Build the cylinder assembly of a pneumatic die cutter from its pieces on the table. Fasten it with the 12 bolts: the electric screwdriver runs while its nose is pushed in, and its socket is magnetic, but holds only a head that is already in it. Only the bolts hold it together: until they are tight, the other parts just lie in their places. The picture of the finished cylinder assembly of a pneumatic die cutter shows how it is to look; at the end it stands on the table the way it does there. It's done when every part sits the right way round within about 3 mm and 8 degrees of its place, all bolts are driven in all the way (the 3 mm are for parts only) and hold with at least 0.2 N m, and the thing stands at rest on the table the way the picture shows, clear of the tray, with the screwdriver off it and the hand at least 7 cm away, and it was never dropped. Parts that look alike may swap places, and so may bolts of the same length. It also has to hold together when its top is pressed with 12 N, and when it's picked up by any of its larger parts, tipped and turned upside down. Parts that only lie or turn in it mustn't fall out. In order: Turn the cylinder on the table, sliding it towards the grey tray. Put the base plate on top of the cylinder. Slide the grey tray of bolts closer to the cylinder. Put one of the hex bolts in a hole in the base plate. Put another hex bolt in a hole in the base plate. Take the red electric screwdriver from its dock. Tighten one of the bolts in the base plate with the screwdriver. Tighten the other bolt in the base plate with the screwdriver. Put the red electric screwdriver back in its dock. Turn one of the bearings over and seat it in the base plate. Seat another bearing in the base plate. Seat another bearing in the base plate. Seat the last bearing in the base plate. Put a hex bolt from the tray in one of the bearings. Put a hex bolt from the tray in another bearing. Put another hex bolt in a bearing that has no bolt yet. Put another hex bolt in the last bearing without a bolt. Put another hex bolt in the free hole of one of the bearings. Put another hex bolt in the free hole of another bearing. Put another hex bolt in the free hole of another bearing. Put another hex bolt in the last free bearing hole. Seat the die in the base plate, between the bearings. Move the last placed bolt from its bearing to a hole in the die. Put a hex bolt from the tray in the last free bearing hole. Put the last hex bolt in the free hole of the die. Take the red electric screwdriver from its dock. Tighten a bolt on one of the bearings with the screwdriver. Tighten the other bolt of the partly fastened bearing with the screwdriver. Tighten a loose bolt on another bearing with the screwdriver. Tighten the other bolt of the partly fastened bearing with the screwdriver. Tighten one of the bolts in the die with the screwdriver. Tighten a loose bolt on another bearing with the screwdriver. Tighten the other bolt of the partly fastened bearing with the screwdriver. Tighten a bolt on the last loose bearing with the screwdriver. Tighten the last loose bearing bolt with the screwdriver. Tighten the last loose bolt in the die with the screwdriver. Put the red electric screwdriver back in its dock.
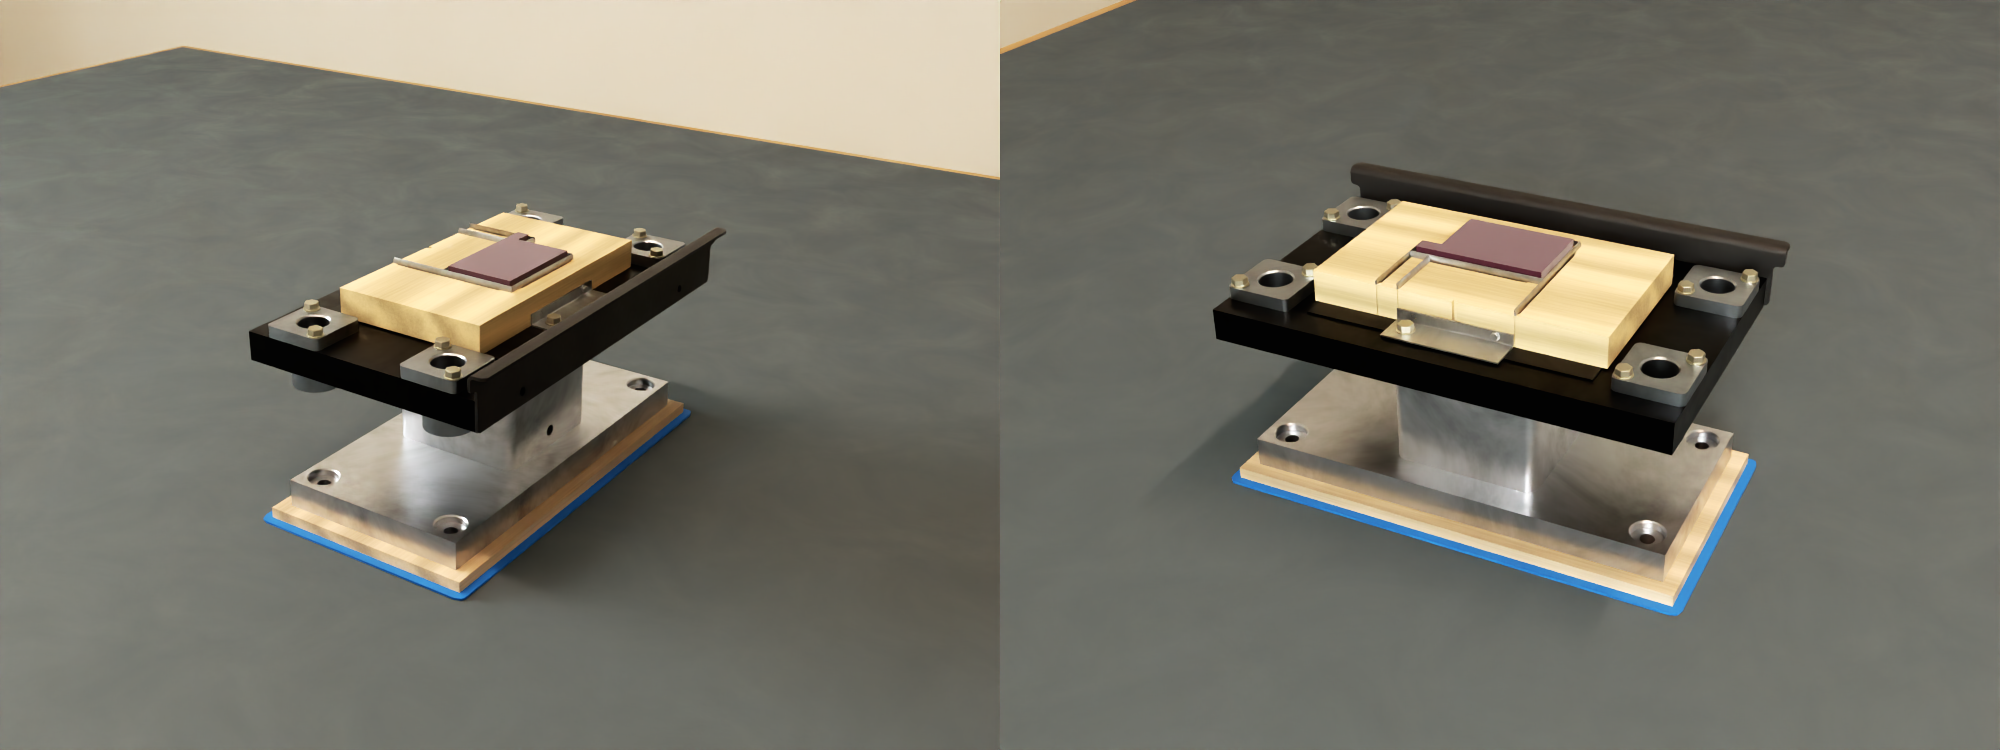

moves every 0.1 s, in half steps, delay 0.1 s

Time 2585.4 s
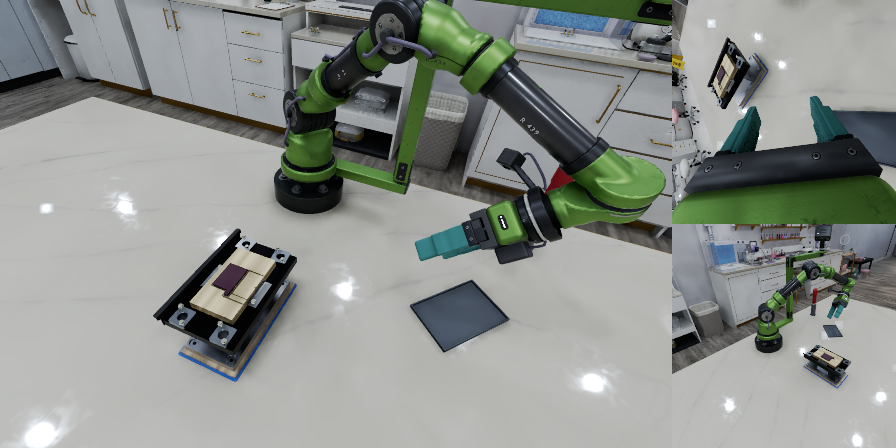C542 R544588335434572521570550551070e525521368

R567496522479522478500
R564498519481524479500
R564500517484526477500
R564498517486528477500
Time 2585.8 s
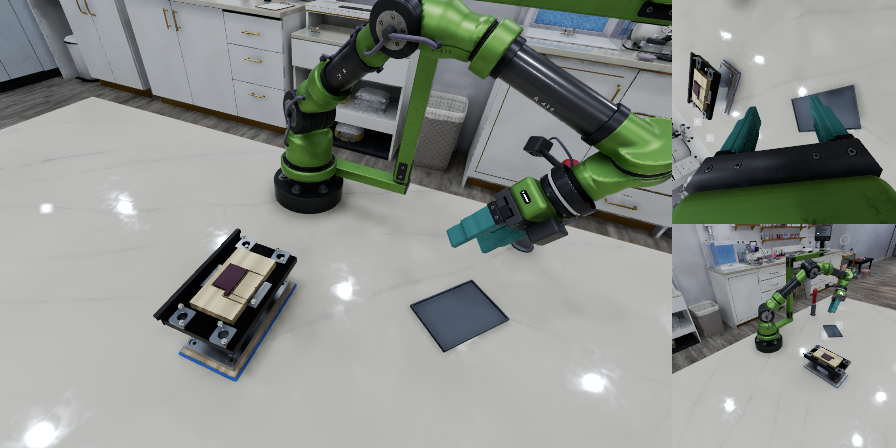C542 R559588339450584520585543530070e525520369

R566494519488528478500
R567494524490528478500
R567494526490530478500
R567494524492530478500
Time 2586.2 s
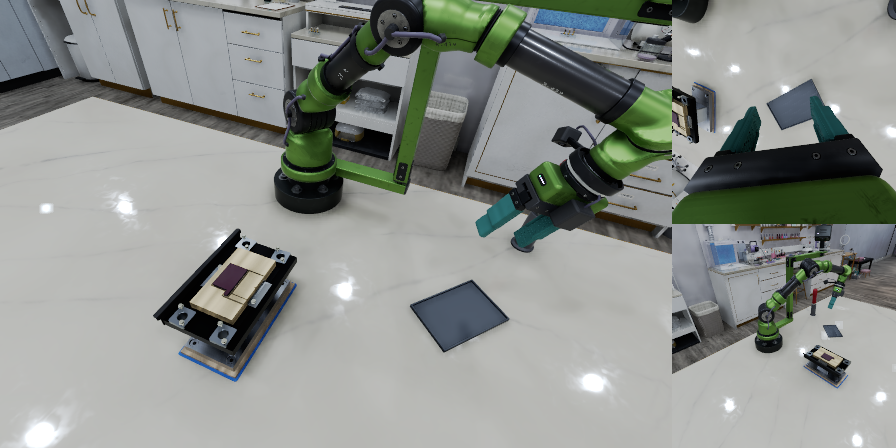C542 R573587344469593520595530507070e525519370

R567494524495530479500
R567494524497530479500
R567492524498530477500
R570492530500532478500
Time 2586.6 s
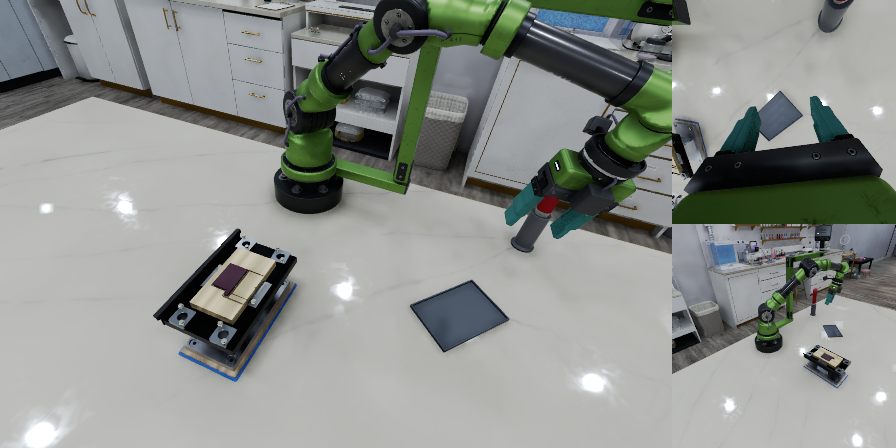C542 R588585349489597522598515484070e525518371

R571494538501530480500e500502498
R564498552503524484500e501504494
R555500560502516488500e502502498
R546504565501510494500e508506499
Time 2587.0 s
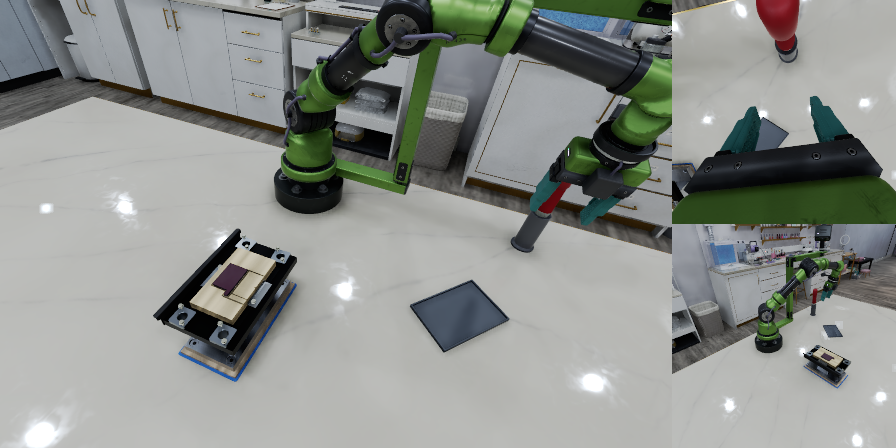C542 R602584359506597523594503465070e526519371

R539510566e513514496
R535512567e515516494
R530508564500500498500e515514496
R520506550
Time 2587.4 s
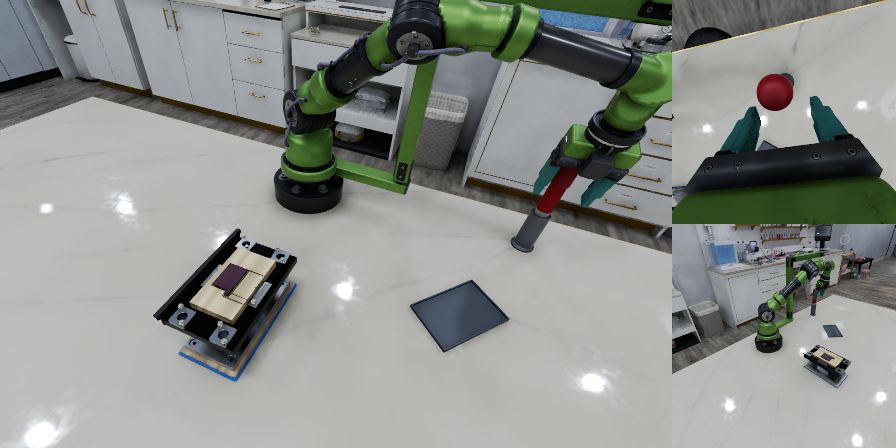C542 R611586373508597523593501462070e529521371

R512504535e508506501
R507502517
R503502507e501508492
R502500502
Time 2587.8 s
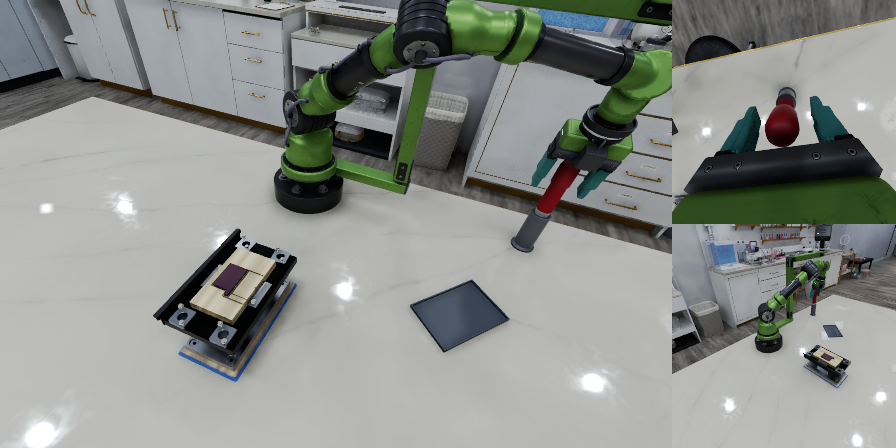C542 R613587380509597523593501462070e531523371

R502500500
R502500502
hold
hold
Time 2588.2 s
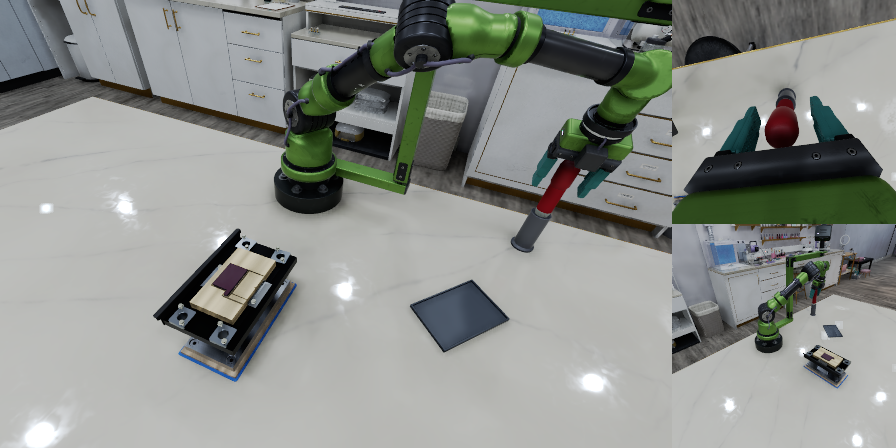C542 R614587380509597523593501462070e531524370

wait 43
R500504500500500500478
R500514502
R500520502
R500518500
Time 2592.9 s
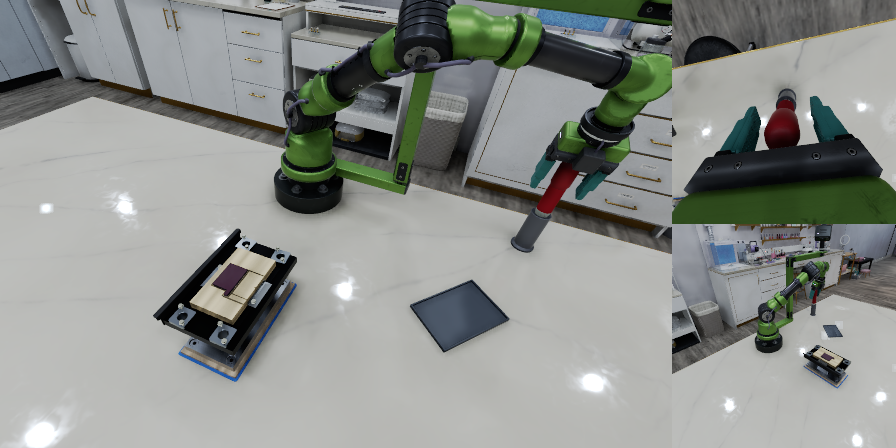C542 R614589381509597523593501462070e531524370

R498512500
R498506500498500500500
hold
hold
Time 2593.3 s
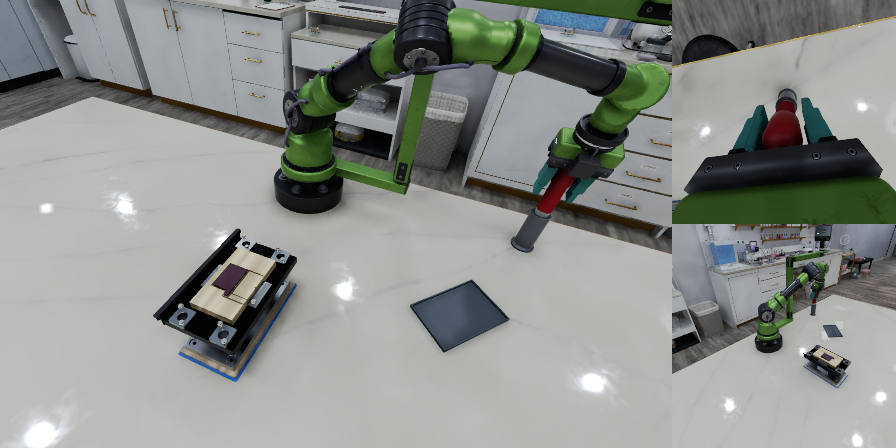C542 R613591380509597522593500462048e531524370

R500500500500500500460
R502500500500500500460
R500500500500500500462
hold
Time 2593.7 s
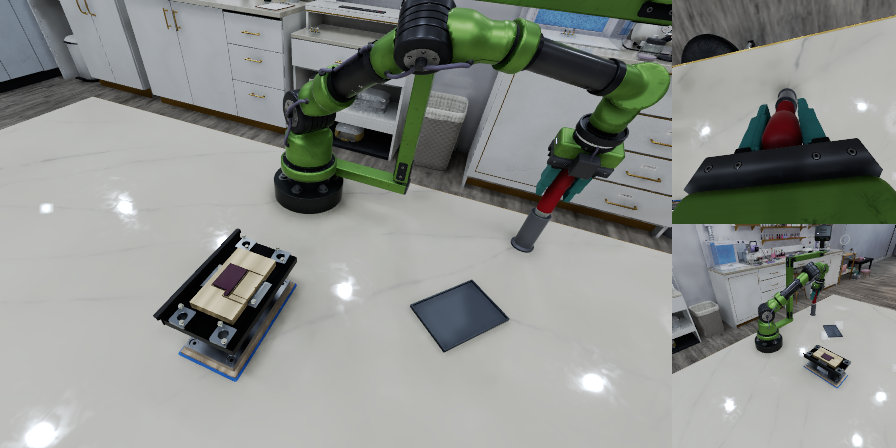C542 R613591380509597522593500462038e531524370

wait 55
R500490500
R500472502
R500456500
R498452498
